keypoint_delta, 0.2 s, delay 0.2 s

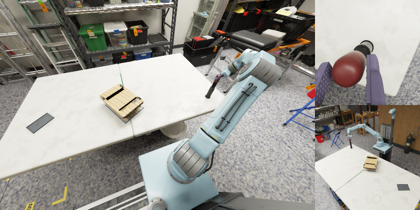R 472 484 670, -34 88 32, 66 -2 76, 46. Base. Camera 702, 0 78 62, 100 0 0

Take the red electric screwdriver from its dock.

R499515500
